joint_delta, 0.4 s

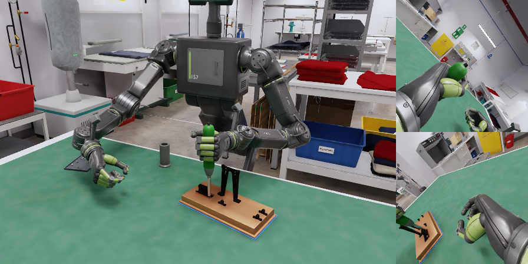R joints 52 8 -29 40 95 -60 -2, 622 -1 95, -32 86 -39, 94 32 -8, 5, tips 17 33 107, 19 61 108, 7 43 74, -10 40 66, -21 39 59. L joints 8 34 -20 112 -27 -15 145, 548 166 219, 59 -80 5, -79 -59 -14, 0, tips 35 -63 103, 20 -36 71, 5 -35 70, -9 -30 66, -21 -29 65. Torso joints 389. Base. Camera 1270 567 562, -83 -42 -36, -46 89 1

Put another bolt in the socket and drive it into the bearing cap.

R499500500502500500501499t500500500i500500500m500500499r500500500l501500499 L499504504506507500501500t499497498i501492486m499491484r498487486l500490483 B500500500
